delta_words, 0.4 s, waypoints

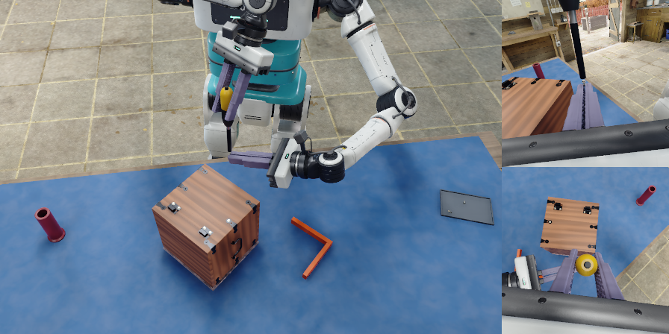R -58 703 736, -31 89 -34, -74 0 67, 30. L -39 875 741, -90 27 33, 35 0 94, 2. Base. Camera 1091, 0 78 63, 100 -1 0

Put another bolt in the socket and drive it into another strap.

R down 6 away 2 tipaway 0 close 30 L right 0 close 2 B500500500
